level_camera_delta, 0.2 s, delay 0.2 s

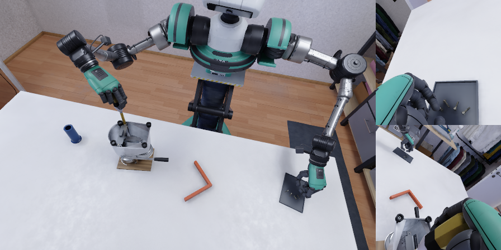R -217 532 488, 10 99 -12, 79 -16 -59, 27, tips 16 23 124, 23 66 125, 7 65 125, -10 44 56, -22 42 51. L 511 817 300, -19 98 -2, -9 0 100, 2, tips 18 -35 106, 18 -60 108, 6 -43 74, -10 -40 66, -21 -39 60. Base. Camera 851, 4 80 60, 100 -5 0

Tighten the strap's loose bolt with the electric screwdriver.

R501476502500500500485t503529491i498485495m499489495r500500500l500500500 L501500501500500500500t500499500i500500500m499500500r500500500l500500499 B500500500
